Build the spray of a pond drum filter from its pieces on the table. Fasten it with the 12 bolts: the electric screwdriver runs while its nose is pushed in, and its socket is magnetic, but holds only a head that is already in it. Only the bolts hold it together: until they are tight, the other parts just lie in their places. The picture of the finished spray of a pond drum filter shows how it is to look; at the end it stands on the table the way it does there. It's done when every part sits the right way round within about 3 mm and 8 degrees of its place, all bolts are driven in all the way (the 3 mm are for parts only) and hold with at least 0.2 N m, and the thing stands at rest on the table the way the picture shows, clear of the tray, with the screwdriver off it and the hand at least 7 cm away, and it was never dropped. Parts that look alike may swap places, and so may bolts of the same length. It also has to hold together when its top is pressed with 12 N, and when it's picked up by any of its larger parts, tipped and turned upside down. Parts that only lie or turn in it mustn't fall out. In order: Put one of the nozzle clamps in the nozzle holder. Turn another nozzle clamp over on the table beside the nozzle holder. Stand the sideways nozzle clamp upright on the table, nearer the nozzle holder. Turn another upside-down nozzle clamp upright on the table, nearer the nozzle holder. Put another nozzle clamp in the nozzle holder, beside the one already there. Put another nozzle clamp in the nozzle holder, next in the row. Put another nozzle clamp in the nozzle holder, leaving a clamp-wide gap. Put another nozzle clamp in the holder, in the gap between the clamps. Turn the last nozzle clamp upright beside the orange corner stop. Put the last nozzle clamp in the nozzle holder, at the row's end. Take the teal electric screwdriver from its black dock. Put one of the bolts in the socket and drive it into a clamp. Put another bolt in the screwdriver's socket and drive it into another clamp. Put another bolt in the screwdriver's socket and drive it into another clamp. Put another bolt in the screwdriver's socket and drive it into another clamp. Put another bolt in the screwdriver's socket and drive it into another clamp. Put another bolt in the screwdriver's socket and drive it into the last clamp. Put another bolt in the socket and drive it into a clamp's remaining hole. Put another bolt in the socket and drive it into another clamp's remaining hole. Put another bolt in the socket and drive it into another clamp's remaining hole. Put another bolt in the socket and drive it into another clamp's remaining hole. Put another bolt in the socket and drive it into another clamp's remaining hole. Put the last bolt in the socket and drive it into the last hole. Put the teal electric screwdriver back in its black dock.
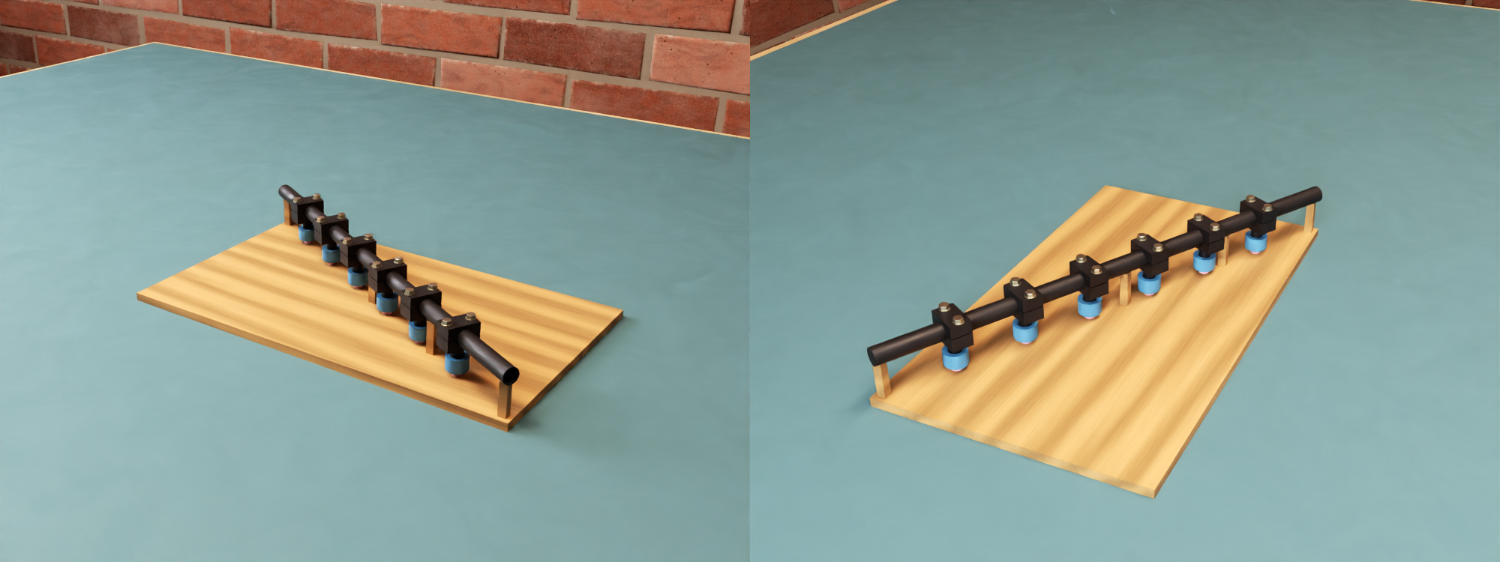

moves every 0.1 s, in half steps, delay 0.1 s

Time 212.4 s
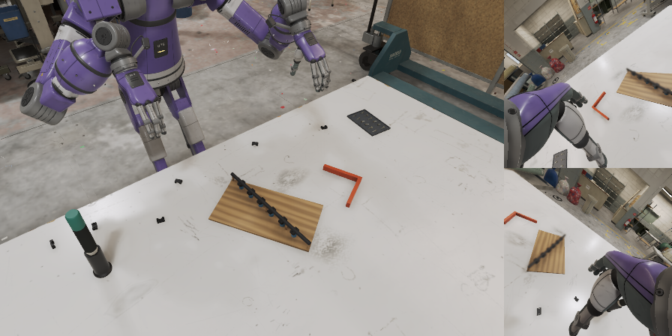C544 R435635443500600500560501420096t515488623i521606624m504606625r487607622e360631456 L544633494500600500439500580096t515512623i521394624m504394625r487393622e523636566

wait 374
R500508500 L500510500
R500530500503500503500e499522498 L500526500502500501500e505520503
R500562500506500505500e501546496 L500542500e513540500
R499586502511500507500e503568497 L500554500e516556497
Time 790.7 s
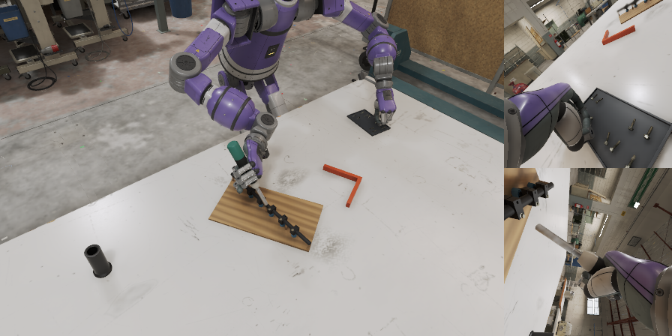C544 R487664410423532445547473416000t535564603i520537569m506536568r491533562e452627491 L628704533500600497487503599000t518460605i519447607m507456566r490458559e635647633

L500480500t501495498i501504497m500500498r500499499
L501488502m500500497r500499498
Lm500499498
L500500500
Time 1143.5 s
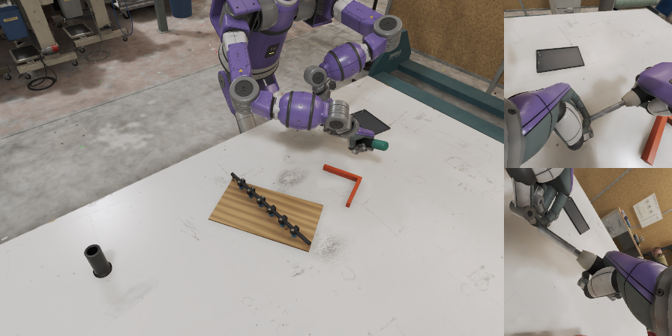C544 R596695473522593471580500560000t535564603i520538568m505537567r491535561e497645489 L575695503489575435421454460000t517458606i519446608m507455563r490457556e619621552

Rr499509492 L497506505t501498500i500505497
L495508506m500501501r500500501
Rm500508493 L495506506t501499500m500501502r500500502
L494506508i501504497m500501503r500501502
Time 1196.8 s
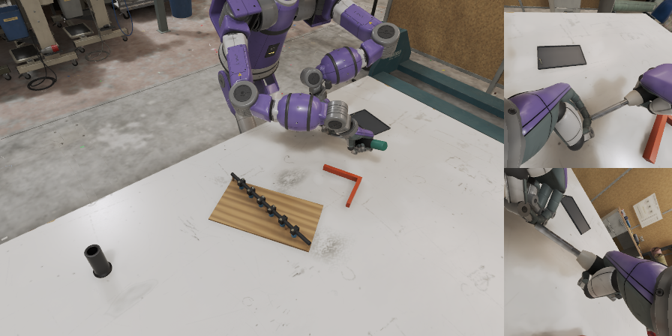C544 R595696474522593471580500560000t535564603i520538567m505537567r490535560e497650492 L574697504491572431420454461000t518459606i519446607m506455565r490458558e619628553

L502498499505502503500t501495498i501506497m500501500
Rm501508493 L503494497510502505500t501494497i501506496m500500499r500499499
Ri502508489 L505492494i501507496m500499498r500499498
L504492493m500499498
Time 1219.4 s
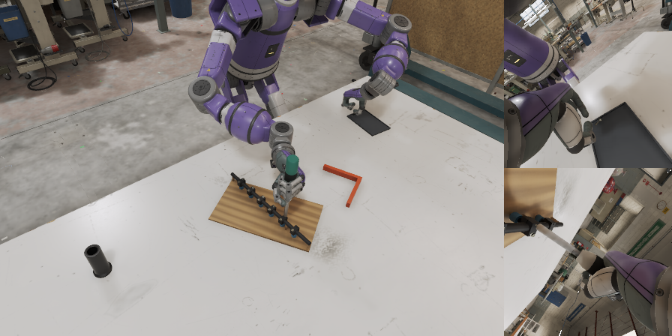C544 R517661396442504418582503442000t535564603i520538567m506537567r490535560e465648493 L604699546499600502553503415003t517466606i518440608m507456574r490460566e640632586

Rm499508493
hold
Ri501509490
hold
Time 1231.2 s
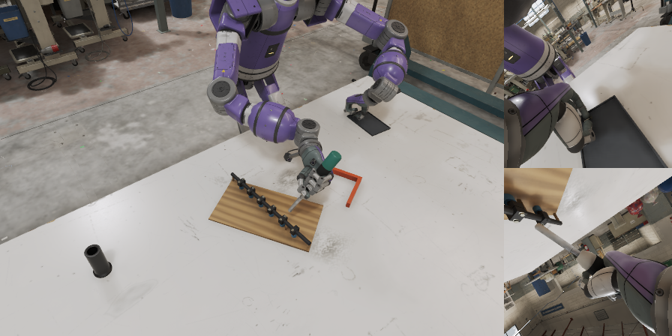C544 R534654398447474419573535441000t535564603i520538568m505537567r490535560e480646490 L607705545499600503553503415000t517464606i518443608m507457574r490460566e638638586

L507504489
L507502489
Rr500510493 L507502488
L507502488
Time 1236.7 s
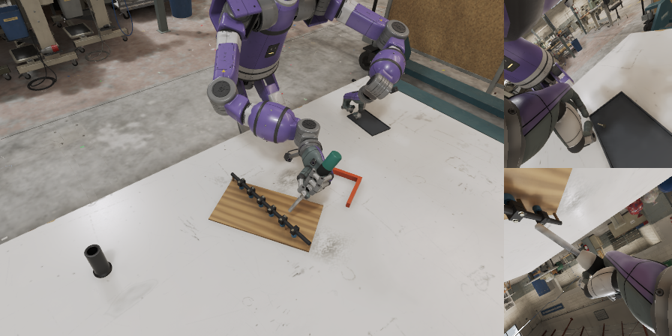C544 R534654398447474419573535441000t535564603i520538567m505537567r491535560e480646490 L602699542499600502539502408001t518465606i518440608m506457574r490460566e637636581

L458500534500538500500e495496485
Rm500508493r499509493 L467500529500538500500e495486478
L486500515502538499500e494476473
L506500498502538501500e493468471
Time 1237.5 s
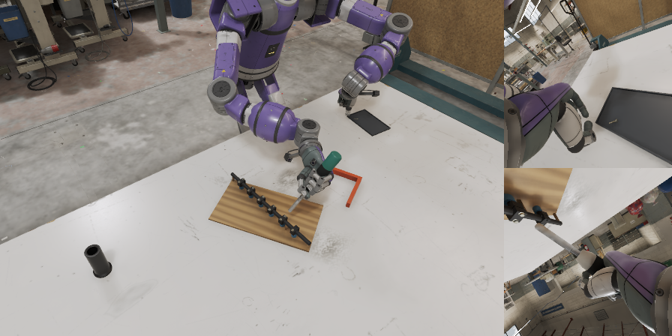C544 R534654398447474419573535441000t535564603i520538567m506537567r490535560e480646490 L599699546500600502484502401001t518465606i518440608m506457574r490460566e635626572

Ri501509490 L525500486500524500500
Rm499508493 L514500490499516498500
L507500496
L504500499500502500500
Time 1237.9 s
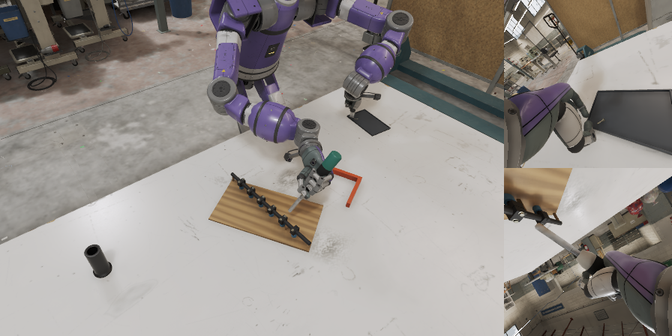C544 R534654398447474419573535441000t535564603i520538568m505537567r490535560e480646490 L603699543501600502469503405001t518465606i518440608m506457574r490460566e634623570

hold
hold
hold
Rm500508493
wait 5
Ri502508489
Lt500501500i500499500
Rm501508493 L502502499
L506506498
L511514496
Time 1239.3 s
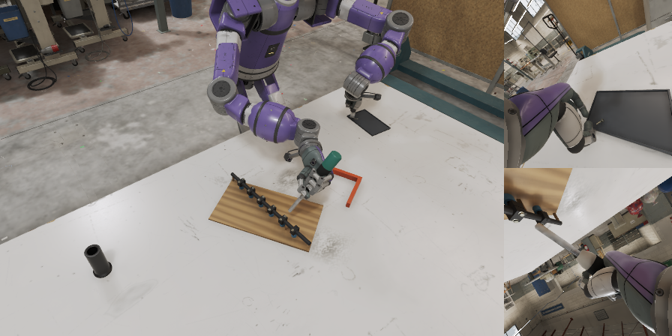C544 R534654398447474419573535441000t535564603i521538567m506537567r490535560e480646490 L604699543500600503469503405002t518466606i518440608m506457574r490460566e634623570

L516518497499500498500
Ri501508489 L513520496
L508518498
Rm499508493 L504516499
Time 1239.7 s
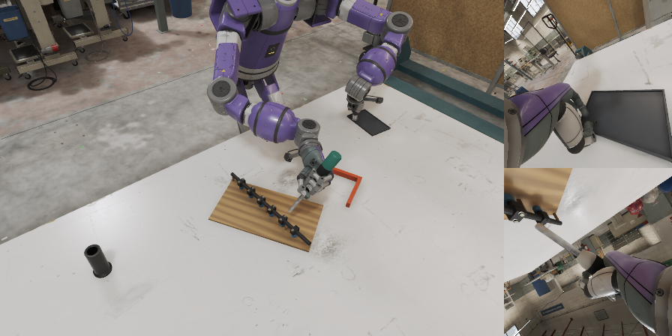C544 R534654398447474419573535441000t535564603i521538567m506537567r490535560e480646490 L607703542501600502469503405003t518466606i518439608m506457574r490460566e634625570

Ri500509489 L502510499
hold
L500502500
hold
Lt499501501
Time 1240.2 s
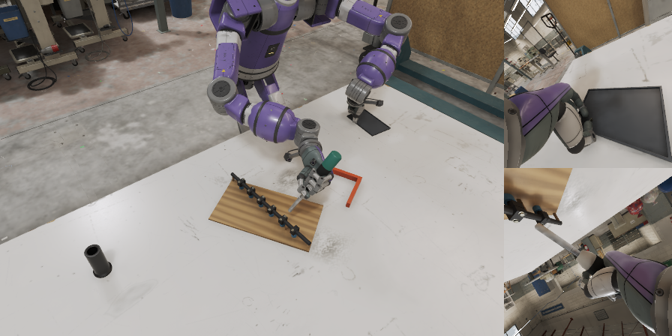C544 R534654398447474419573535441000t535564603i520538567m505537567r490535560e480646490 L607705542501600502469502405003t518466606i518439608m506457574r490460566e634626570

Lt499502501
hold
Rr499510493
Lt500502502
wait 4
Ri501508490m501508493
hold
Lt499503502
hold
Le500530513
Lt500501500i500501499
Rr500510493 L498504501t500497498i500504498m500500499r500500499e498506501
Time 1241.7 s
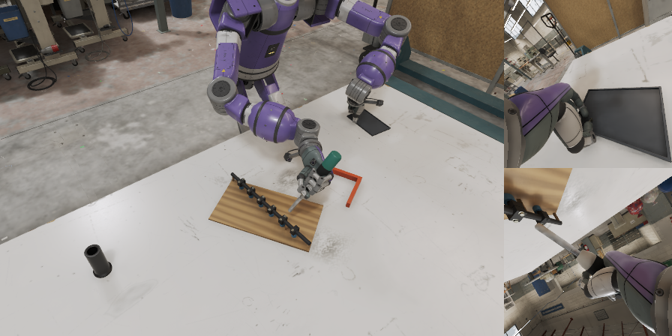C544 R534654398447474419573535441000t535564603i520538568m506537567r490535560e480646490 L607705542501600502469502405003t517467607i518440608m506457574r490460566e634628571

Rm500508494 Lt501495497i501506497m500500497r500500497
Lm500500497
Rm499508493 Lt500497499i500503499m500500497r500500497
Lt500499501i500500501m500500497r500500497
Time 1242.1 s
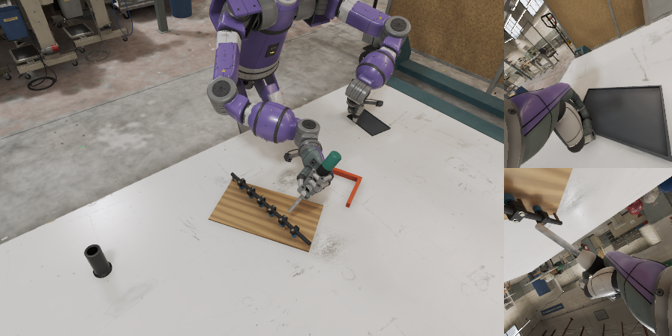C544 R534654398447474419573535441000t535564603i520538568m506537567r491535560e480646490 L607705541501600502469503405000t518462604i519445605m507457571r490460563e634629571

Lt500498501i500501501m500500497r500500497e500492494
Ri501508489 L499500498t500499501m500500497r500500497
Lt500497499i500503499m500500497r500499497
Rr499510493 L499500498t499502502i499498502m500500503r500500506
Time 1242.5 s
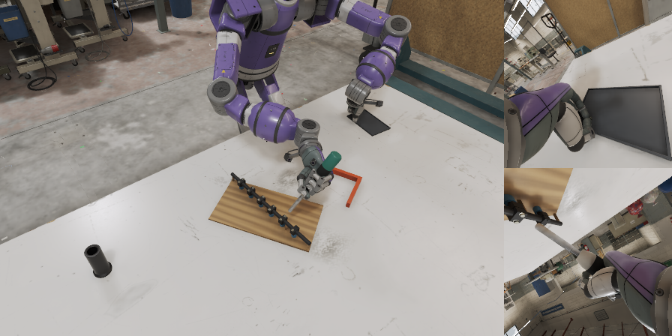C544 R534654398447474419573535441000t535564603i520538568m505537567r491535560e480646490 L607705541501600502469503405000t518460605i519446606m507457567r490460559e634628570

Lm500500508
Lt500500501i500500501m500500507
Lt500497499i501504498m500499500r500499499
Rm500508493 L500500500t500496498i501505497m500500497r500500497
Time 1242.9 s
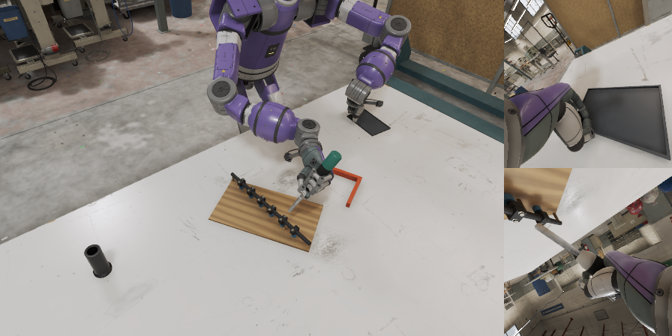C544 R534654398447474419573535441000t535564603i520538568m505537567r491535560e480646490 L607705541501600502469503405000t518460605i519445608m507457573r490460565e634628570

Lt500496498i501505497m500500497r500500497
Li501505498m500500497r500500497
Lm500500497r500500497
Lm500500497r500500497
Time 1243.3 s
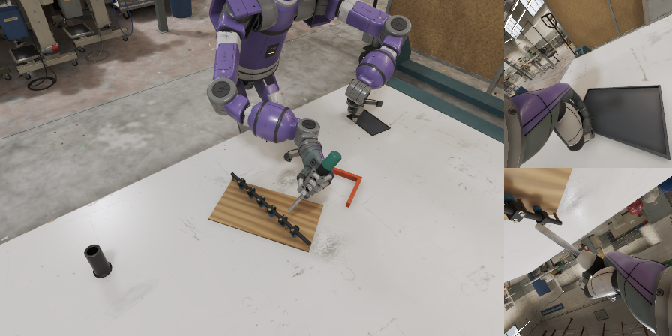C544 R534654398447474419573535441000t535564603i520538568m505537567r491535560e480646490 L607705541501600502469503405000t518460605i519446607m507457569r490459561e634628570

Li500504498m500500497r500499497
Rr498509493 Lm500500497r500499497
L500502500m500500497
L500504500m500499498r500499498e498492494
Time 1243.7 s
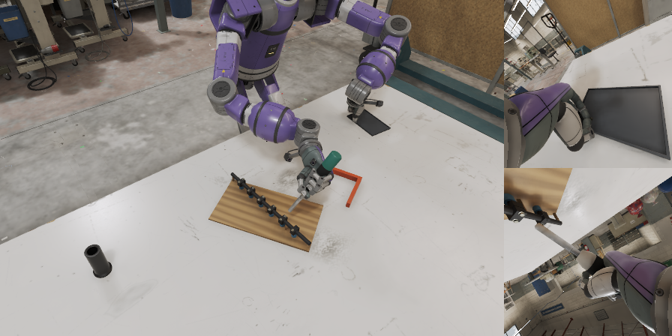C544 R534654398447474419573535441000t535564603i520538567m505537567r490535560e480646490 L607705541501600502469503405000t517460606i519446607m507457565r490459557e634628570

hold
Li501503499m500499499r500499499
Rr500510493 Lt501497499i500501500m500499500r500499501
Rm501508493 Lm500500502r500500502
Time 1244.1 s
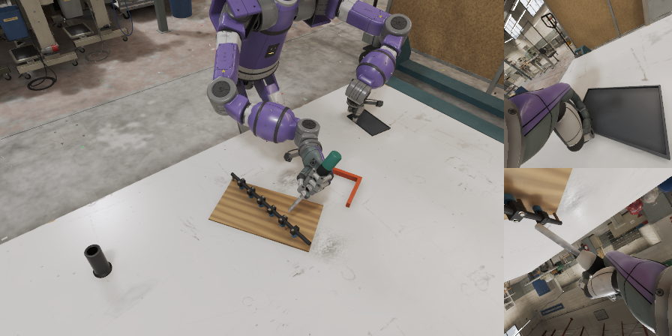C544 R534654398447474419573535441000t535564603i520538567m505537567r490535560e480646490 L607705541501600502469503405000t518460605i519447606m507455563r490457556e633626569

L501498502e499492498
L501492502r500501502
L501486502t500497498i500503499
Rm500508493 L501482502
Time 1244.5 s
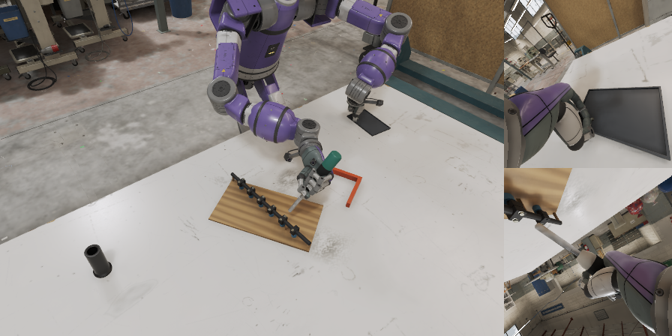C544 R534654398447474419573535441000t535564603i520538567m506537567r491535560e480646490 L607704541501600502469503405000t518459605i519447607m507456565r490458558e633625569

L500480500t500497498i501504498r500500499
L500484500m500500499r500499498
Ri501509490 L500490500m500500498
Rm499508493 Lr500499498
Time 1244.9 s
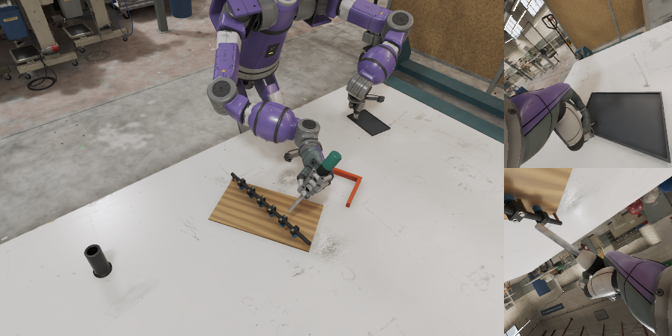C544 R534654398447474419573535441000t535564603i520538567m506537567r491535560e480646490 L607700541501600502469503405000t518459605i519447607m507456565r490458557e634623570

Lm500499499
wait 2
L496498501t500497499r500500501e499494496
L490496503t500501500i500499500m500501504r500502504
L487496504t500506501i499494501m499501508r500502508
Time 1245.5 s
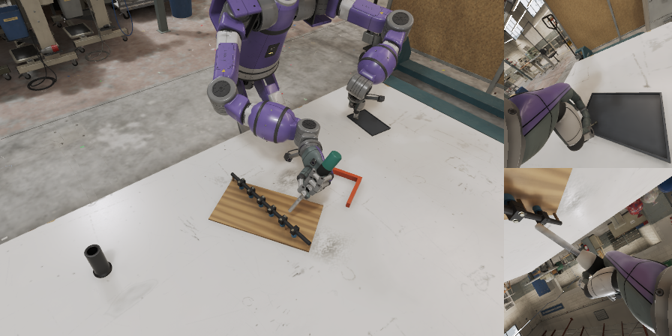C544 R534654398447474419573535441000t535564603i520538568m505537567r491535560e480646490 L607700541501600502469503405000t518459605i519447607m507455563r490457556e634623570

Rm500508493 L485496507t500507501i499493501m499500507r500500507
L487496506m500500506r500501506
Lm500500502
Lm500500502
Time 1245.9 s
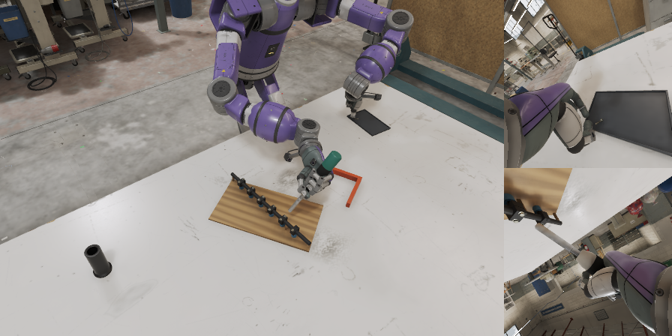C544 R534654398447474419573535441000t535564603i520538568m505537567r491535560e480646490 L604699542501600502469503405002t518465606i519441608m506456571r490459564e634622569

Lm500500502
hold
Lm500501501
hold
hold
hold
Ri501508489
hold
Rm501508493
hold
hold
hold
Rm500508493
hold
hold
hold
Rm499508493
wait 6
Lt500501500i500499500
L500500500500498500500
L500500500500494500500
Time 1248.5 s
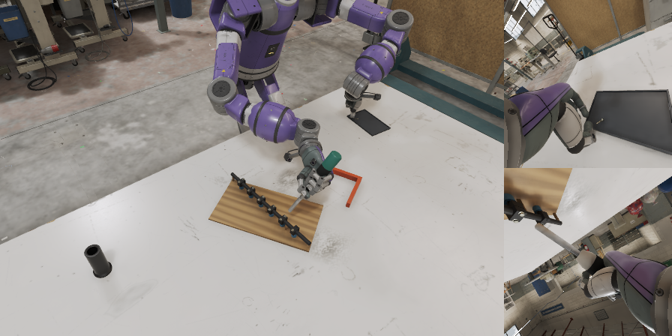C544 R534654398447474419573535441000t535564603i520538568m505537567r491535560e480646490 L604699542501600502469503405003t518466606i519440608m506457574r490460566e634622569

Rm500508493 L502500499500492500500
L502500499500488500500
L500500500500488500500
L500500500500490500500
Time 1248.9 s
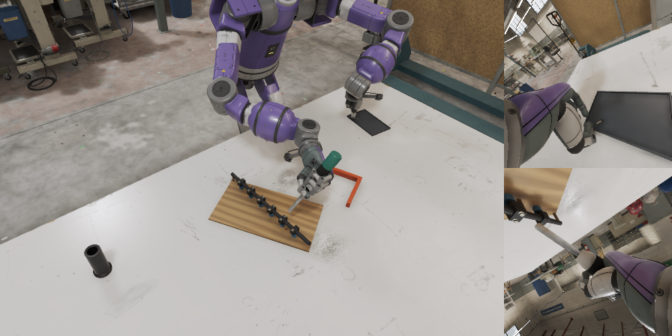C544 R534654398447474419573535441000t535564603i520538568m505537567r491535560e480646490 L604699542501600502474503403004t518467606i519439608m506457574r490460566e634623569

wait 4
Rr499509493
hold
Rm501508493
hold
hold
hold
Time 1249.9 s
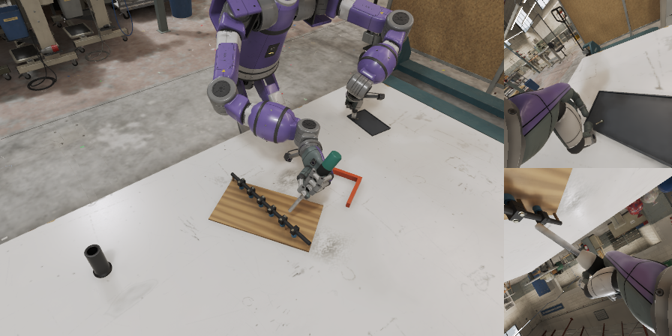C544 R534654398447474419573535441000t535564603i520538568m506537567r490535560e480646490 L604699542501600503478503402004t518467606i519439608m506457574r490460566e634623570

hold
Rm500508493
L502500499
Rm499508493 L506504498500496500500
Ri500509490 L510510497500494500500
L513516496501492502500
L514520498500492500500
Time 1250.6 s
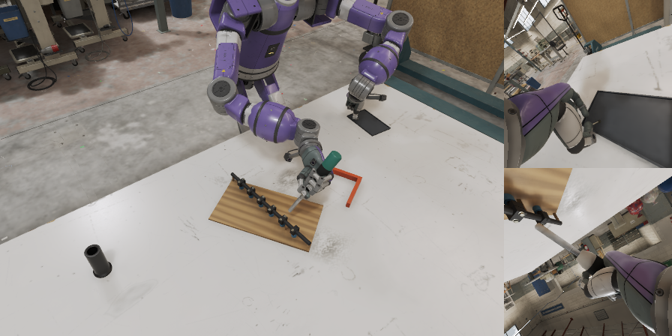C544 R534654398447474419573535441000t535564603i520538568m505537567r490535560e480646490 L606700542501600503481503402004t518467606i519439608m506457574r490460566e634624570

L508520500500494500500
L504516499500496500500
L501512498
hold
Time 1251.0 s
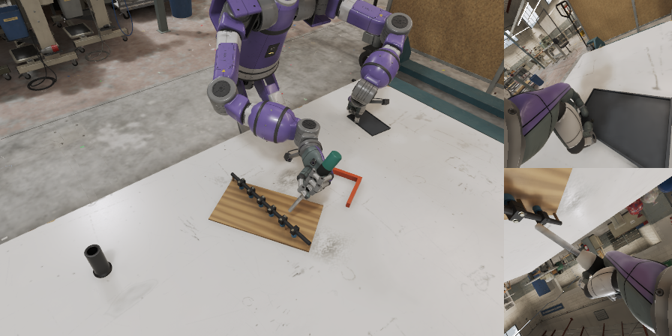C544 R534654398447474419573535441000t535564603i519538568m505537567r490535560e480646490 L607704541500600503485503401004t518467606i519439608m506457574r490460566e634626570

Ri501508489
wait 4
Rm501508493 L498502501t500500501
hold
L500504500
Ri501509490 L501504502
hold
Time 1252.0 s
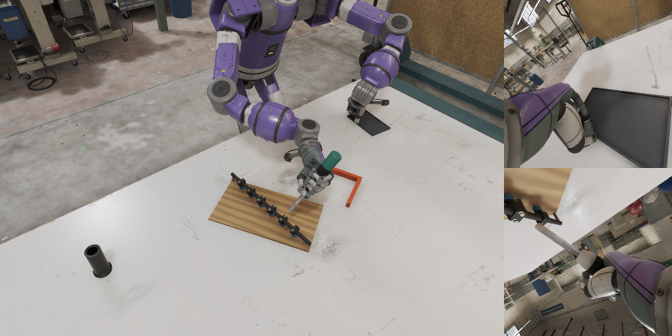C544 R534654398447474419573535441000t535564603i520538568m506537567r490535560e480646490 L607705541501600503485503401003t518466606i519439608m506457574r490460566e634626570

L501502502t499501501
hold
Rm499508493
hold
L498502501
Ri502508489
Lt500499500i500502500e502530512
Lt500498499i500503499m500500499r500500499
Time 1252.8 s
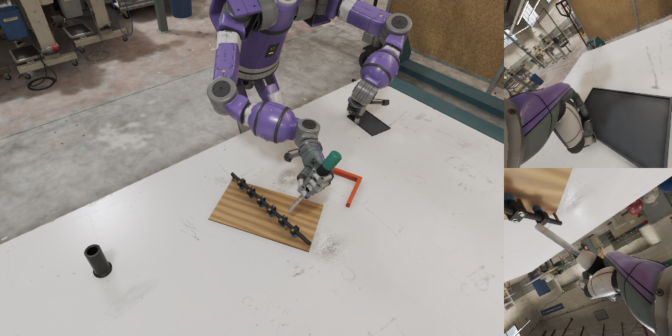C544 R534654398447474419573535441000t535564603i520538568m505537567r490535560e480646490 L607705541501600503485503401003t517466606i519439608m506457574r490460566e634626570

L501504502t500496498i500505498m500500497r500500497e501506502
Lt500495498i500505497m500500497
Lt500501501i500499501m500500501r500500501
Ri501509490
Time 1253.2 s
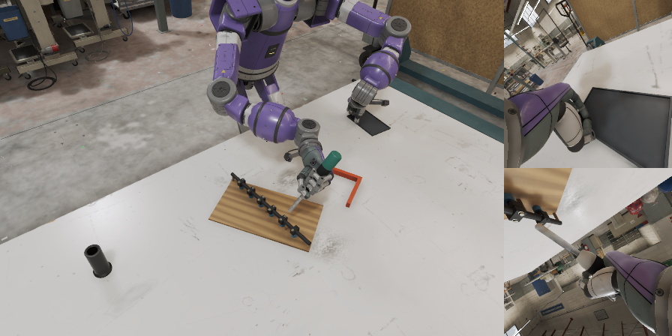C544 R534654398447474419573535441000t535564603i520538567m505537567r490535560e480646490 L607705541500600503485503401000t518462604i519444606m506457571r490460563e634629572

Rm500508494 Li500499501
Lt500499500i500503499m500500499r500500499
Rr500510493 Lt500497499i501505498m500500497r500500497
L500502500t500496499i501505498m500500497
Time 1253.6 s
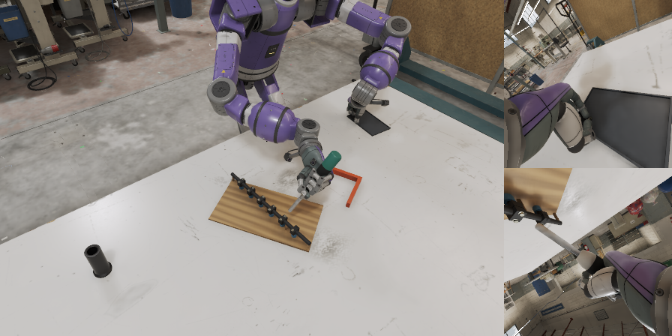C544 R534654398447474419573535441000t535564603i520538568m505537567r490535560e480646490 L607705541500600503485503401000t518463605i519444607m506457573r490460565e634629572

Ri500508489 Lt500497499i501504499m500500497r500500497
Lt500497499i500503499m500500497r500500497
Lm500500497
Rm501508493 Li500503499m500500497r500500497
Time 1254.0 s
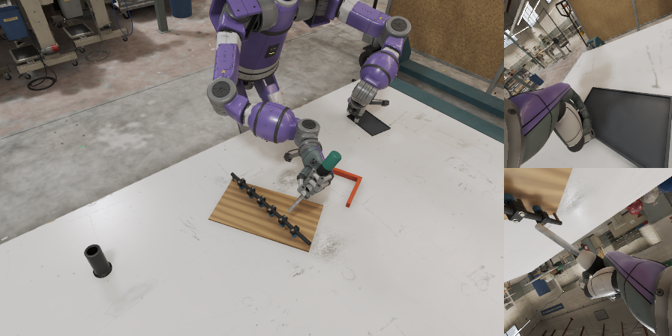C544 R534654398447474419573535441000t535564603i520538568m505537567r491535560e480646490 L607705541500600503485503401000t518461605i519447606m506457569r490460561e634629572

Lt501496498m500500497
Lm500500497r500499497
Rr499509493 Li501504499m500500497
Lt500496498m500499498
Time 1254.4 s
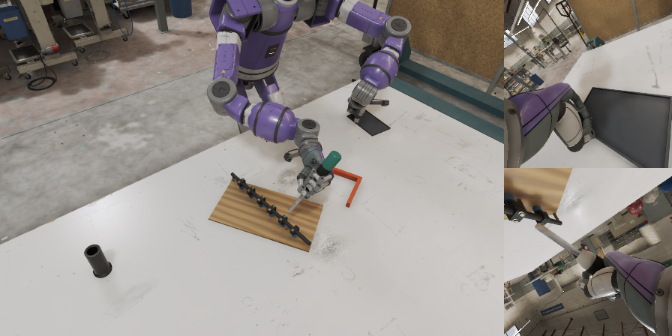C544 R534654398447474419573535441000t535564603i520538568m506537567r491535560e480646490 L607705541500600503485503401000t518461605i519447606m507457565r490459557e634629572

Rm500508493 Lr500499499
Ri501508489 Lm500499499
Rm499508493 L500500500t500495498i500504498r500499499
L500494500t501495498r500499499
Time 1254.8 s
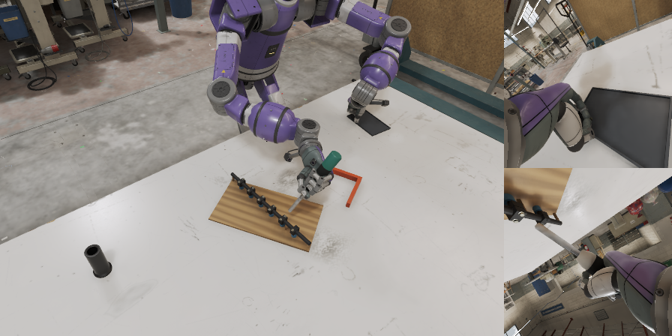C544 R534654398447474419573535441000t535564603i520538568m506537567r491535560e480646490 L607705541501600503485503401000t517461605i520447607m507456563r490458556e634629572

L500488500
L500484500i501505497
L500482500
L500480500e503480497
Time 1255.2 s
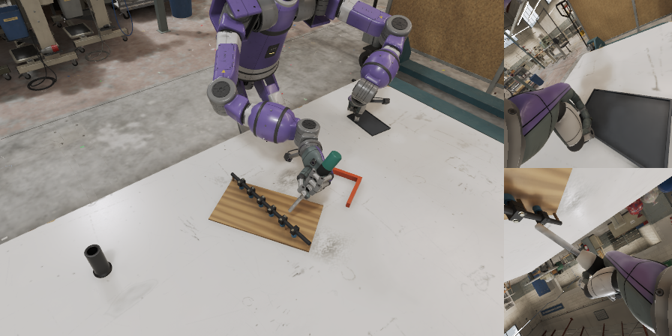C544 R534654398447474419573535441000t535564603i520538568m505537567r491535560e480646490 L607703541500600503485503401000t518460605i519447607m507455563r490457555e635628572

L500486500
Rr499509493
L500498500
hold
hold
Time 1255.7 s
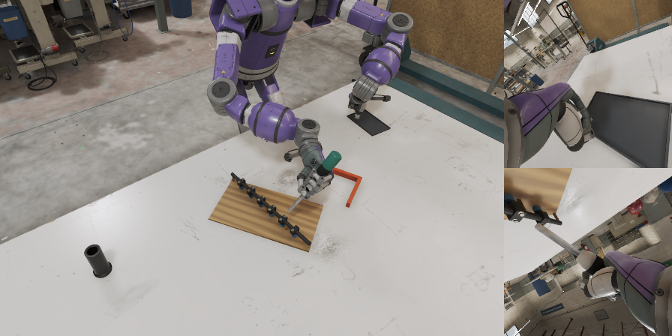C544 R534654398447474419573535441000t535564603i520538568m505537567r490535560e480647489 L607700541500600503485503401000t518460605i519447607m507455563r490457555e635626571

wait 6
Rm501507493
hold
R502500501504498499500 L500498500
R508502506506498498500 L500494500
R516504512510494497500 L501492496496502499500
R528510516517492495500m500508493 L501490491493506498500
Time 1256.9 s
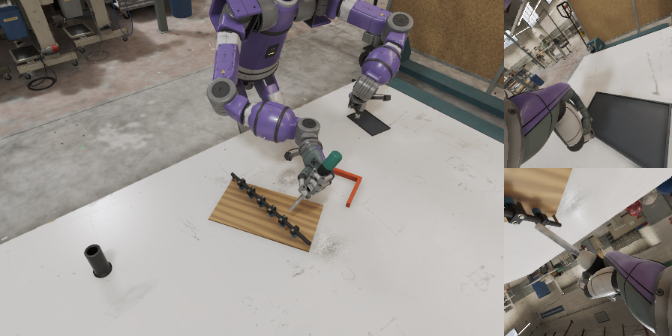C544 R535654399448476418574536443000t535564603i520538567m506536567r490535560e480646489 L607700541501600503485503401000t518460605i519447607m507455563r490457555e635625571

R537514520524488495500 L502490485490510495500
R546518526529484493500 L502492479486512494500
R551522530533482492500m499508493 L502494472483514493500
R554522534535482491500 L503496470479516492500
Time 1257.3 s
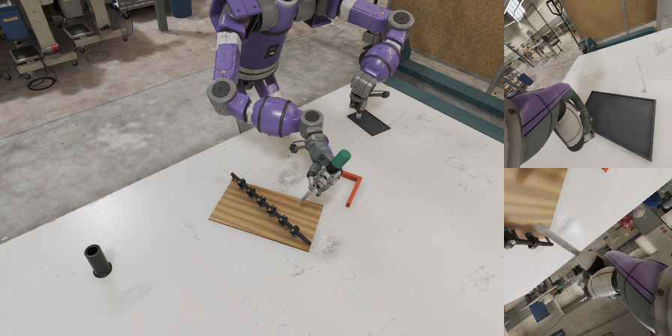C544 R544659403456493410580542457000t535564603i520538567m506537567r490535560e481646489 L608698537504600494478495403000t518460605i519447607m507455563r490457555e635624571

R556522531536482493500 L505498467479518492500
R557522530535482491500e517486495 L505498467479518492500e499484496
R555522529535482491500 L504498465478518490500
R555524529535482491500 L507498467476518491500
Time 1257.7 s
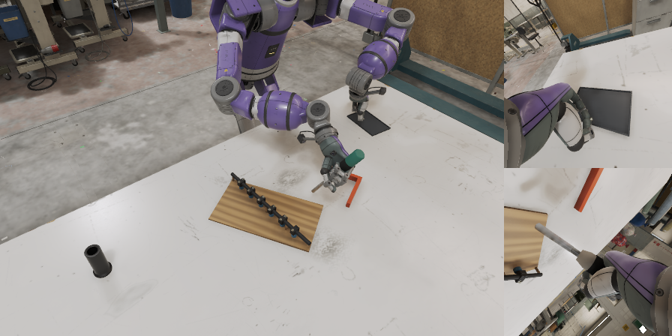C544 R556665410468518407587545479000t535564603i520538567m505537567r490535560e484645489 L609697529508597478465482408000t518460605i519447607m507455563r490457555e635621570

R552524532534482494500 L503500470479518492500
R553520536535480491500m500508493 L497500470479520492500
R549522544535480491500 L482500470478518490500
R545524551535482491500 L471498473476518491500
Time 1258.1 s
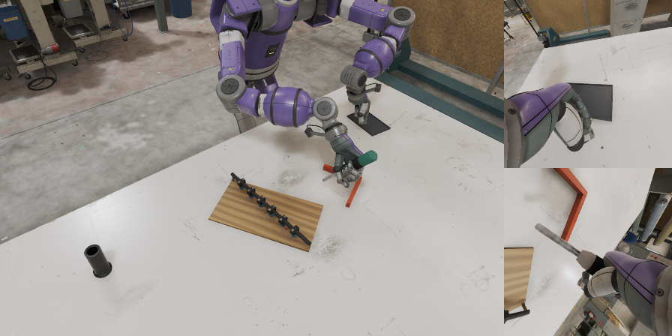C544 R568671417482541411590543502000t535564603i520538567m505537567r490535560e488643488 L609697522510592461451471418000t518460605i519447607m507455563r490457555e635620570

R544524562536482493500 L458498477476518491500
R543522573536482493500 L447498478479518492500
R541522578536482493500 L439498479479518492500
R538524576535482491500 L439498479479518492500
